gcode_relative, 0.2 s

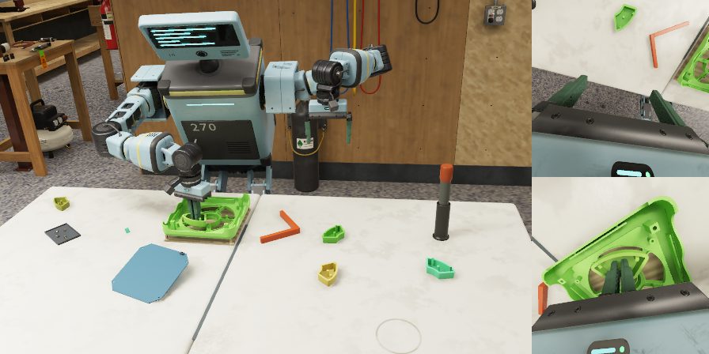R 500 6 64, -1 0 -100, -36 -93 0, 5. L 373 420 274, 0 0 -100, 0 -100 0, 110. Base. Camera 1893 494 868, -89 -16 -42, -15 99 -7

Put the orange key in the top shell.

T1 G91 G1 X0.3 Y-0.6 Z-4.0 A0.0 B0.0 C-0.5 S0.0
